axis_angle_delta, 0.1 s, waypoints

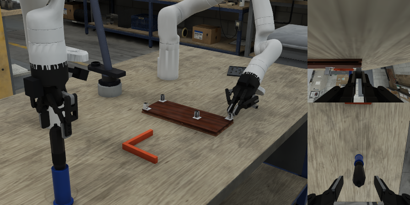R 438 -589 209, 0 0 -100, 100 0 0, 69. L 532 87 50, 3 -85 -52, 100 4 0, 12. Camera 1074 -1027 571, -58 72 -38, 77 63 1

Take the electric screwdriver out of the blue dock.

right position: 0.0 0.1 -0.4; rotation: 0.00 0.00 -1.00 4.0
left position: 0.0 0.0 0.0; rotation: 0.98 0.14 -0.14 3.6; gripper: 0.0
